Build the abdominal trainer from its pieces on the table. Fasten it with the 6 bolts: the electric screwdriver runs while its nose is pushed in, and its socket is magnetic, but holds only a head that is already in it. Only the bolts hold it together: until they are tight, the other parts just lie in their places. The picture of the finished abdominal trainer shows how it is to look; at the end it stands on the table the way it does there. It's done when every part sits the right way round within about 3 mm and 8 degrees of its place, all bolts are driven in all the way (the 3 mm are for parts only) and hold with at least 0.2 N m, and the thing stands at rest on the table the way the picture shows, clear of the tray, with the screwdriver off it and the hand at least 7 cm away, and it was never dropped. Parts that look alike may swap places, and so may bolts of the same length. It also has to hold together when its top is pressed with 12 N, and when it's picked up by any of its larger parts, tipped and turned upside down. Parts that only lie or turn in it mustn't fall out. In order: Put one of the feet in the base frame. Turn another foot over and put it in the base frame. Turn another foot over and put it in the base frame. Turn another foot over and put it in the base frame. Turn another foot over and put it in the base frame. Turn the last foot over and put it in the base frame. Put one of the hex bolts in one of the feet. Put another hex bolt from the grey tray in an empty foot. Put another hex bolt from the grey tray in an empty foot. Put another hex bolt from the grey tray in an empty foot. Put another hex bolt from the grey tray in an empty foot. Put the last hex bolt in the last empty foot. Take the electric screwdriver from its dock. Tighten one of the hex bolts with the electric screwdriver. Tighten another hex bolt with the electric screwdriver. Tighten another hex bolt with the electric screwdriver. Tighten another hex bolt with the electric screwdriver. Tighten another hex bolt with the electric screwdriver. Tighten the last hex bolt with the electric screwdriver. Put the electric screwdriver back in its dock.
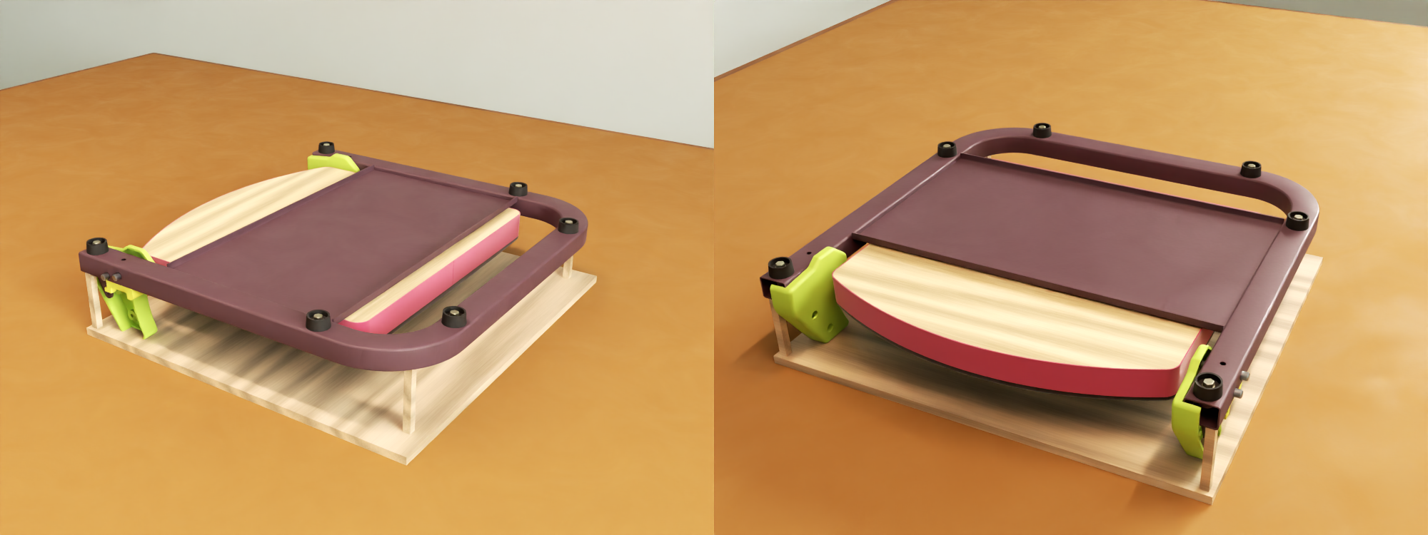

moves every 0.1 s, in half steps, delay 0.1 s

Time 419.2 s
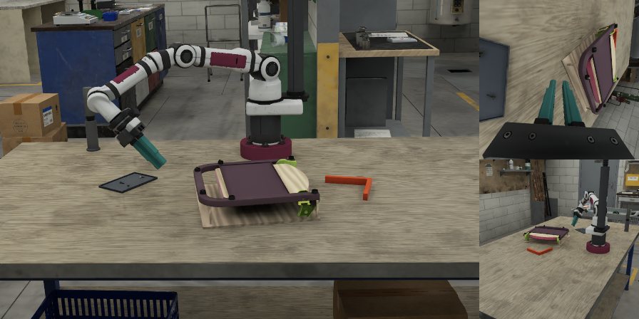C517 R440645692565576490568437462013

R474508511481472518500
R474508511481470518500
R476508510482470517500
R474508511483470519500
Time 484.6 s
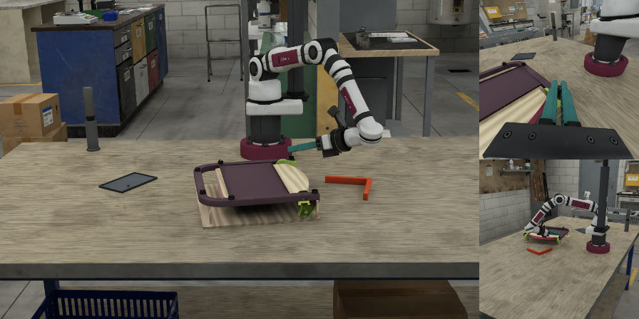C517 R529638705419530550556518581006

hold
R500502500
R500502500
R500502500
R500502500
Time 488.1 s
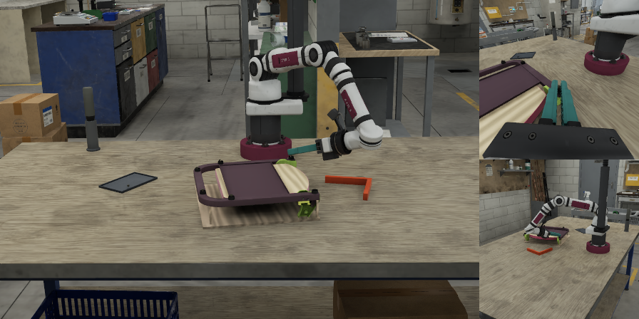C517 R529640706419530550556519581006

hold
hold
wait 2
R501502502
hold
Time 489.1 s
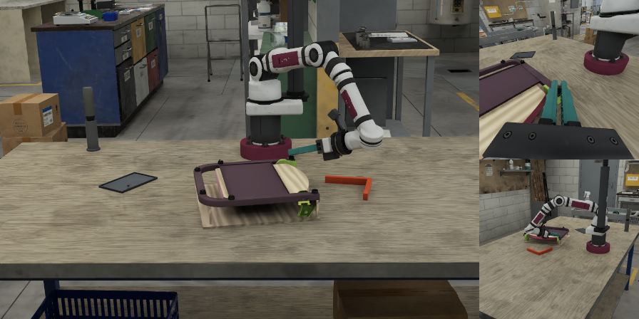C517 R529641706419530550556518581006

hold
hold
hold
R498500501
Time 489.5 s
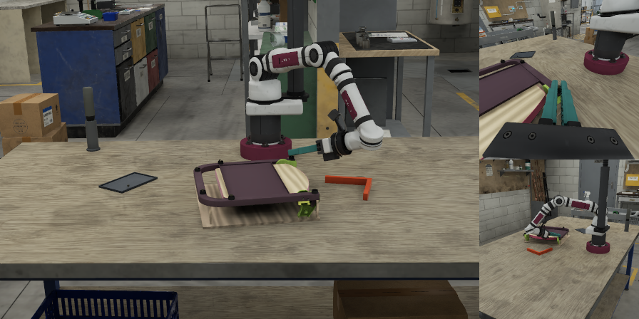C517 R529641706419530550556518581006

hold
hold
hold
hold
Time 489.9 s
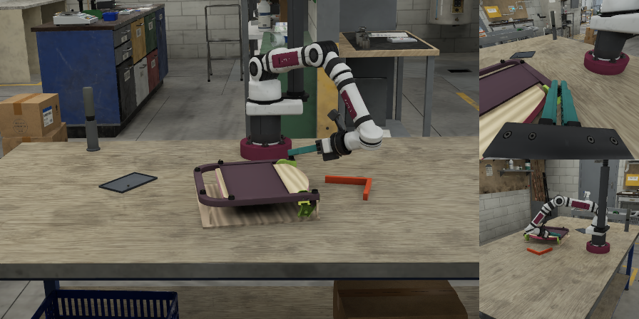C517 R529641706419530550556518581006

hold
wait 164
R500500500500500500514
R500500500500500500505
hold
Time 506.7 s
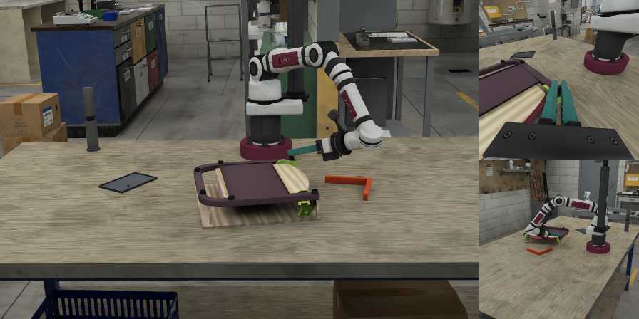C517 R529641706419530550556518581007

hold
R500496500
R500484500
R496474500
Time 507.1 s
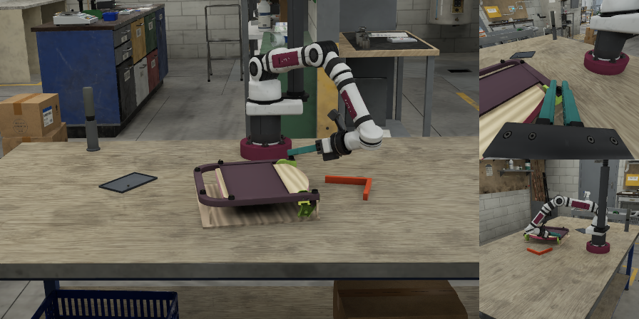C517 R529641706419530550556518581011

R488466500496504500500
R478468499489510502500
R468478500481518504500
R456486500477522504505
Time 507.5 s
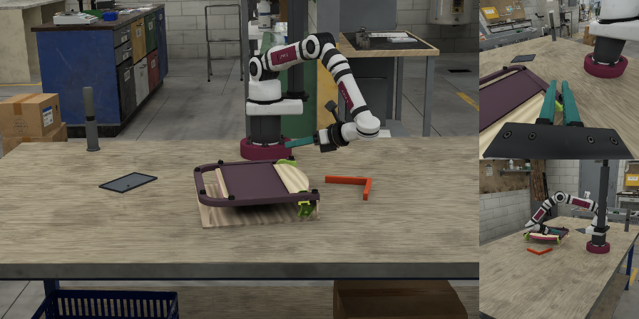C517 R527635706420532551559521578011

R451492499475526505500
R448496498474528506500
R447498501472528507500
R447498501472526507497
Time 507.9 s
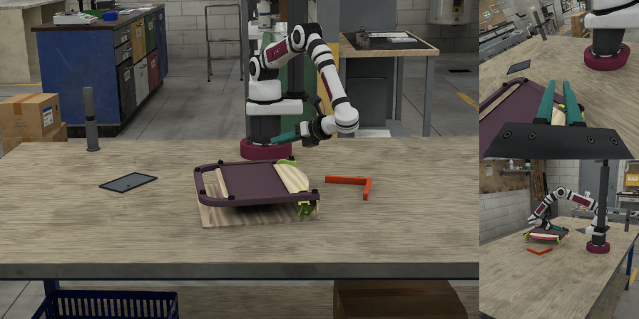C517 R517633706429539558570536561016

R450500501475526508500
R451504503475528508500
R451506503475528508500
R449506504476528510500
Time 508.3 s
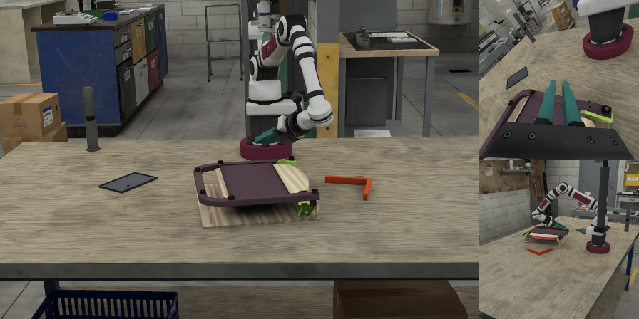C517 R506633706439548563578550537013

R450504501476530510500
R452504500476530510500
R455504498477530509500
R455506498478530510500
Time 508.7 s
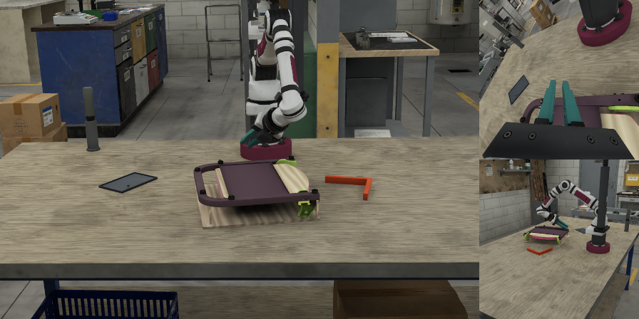C517 R496634707450556566580559510013

R457504497478530510500
R457506497478530510500
R456506496478530510500
R456506496479530512500
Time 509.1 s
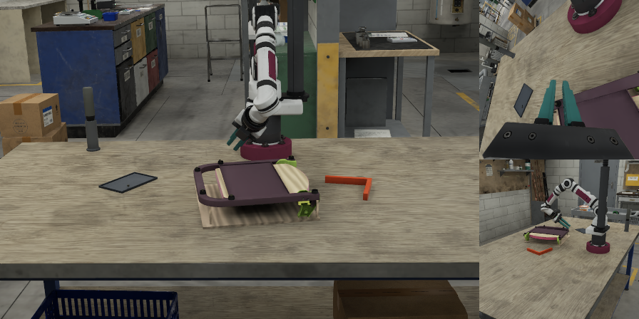C517 R487635707461563567575564483013

R458506499479530512500
R456506500479530512500
R456506500481532511500
R458508499481532511500
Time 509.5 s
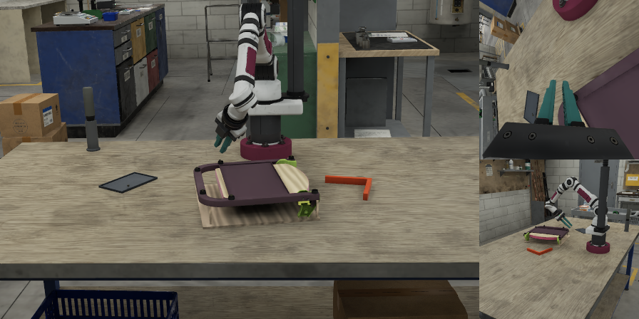C517 R477637707471570565562566457013

R459508501482532513500
R456508500482532513500
R457508497484532512500
R457508497484532512500
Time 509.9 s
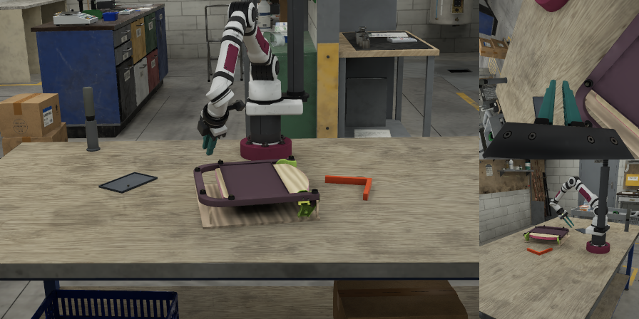C517 R469638707480576561544563436013

R459508496484532512500
R459508496484534512500
R459510496484534512500
R459510496484534512500
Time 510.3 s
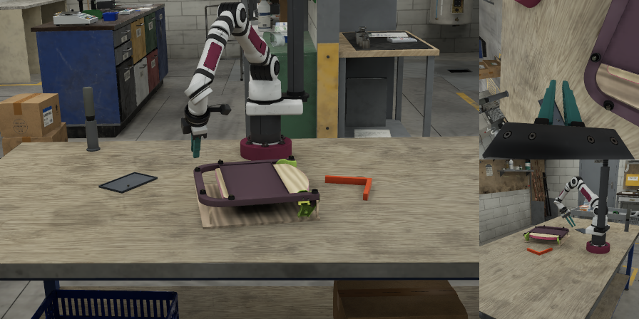C517 R460640707488582556521558421013

R459506496484534512500
R458506495485534514500
R458506495486534513500
R458508495485534511500
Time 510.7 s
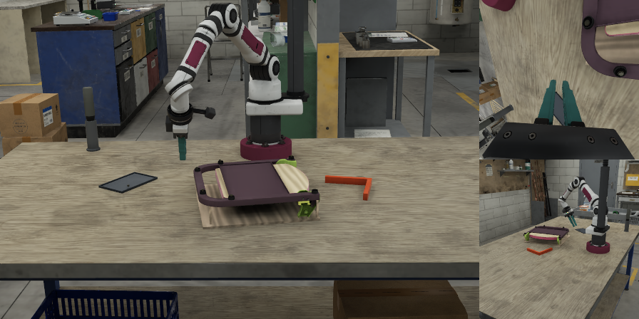C517 R451642706494587549495549413013

R458510495485534511500
R458510495486534513500
R458508495486534513500
R458508495485534511500
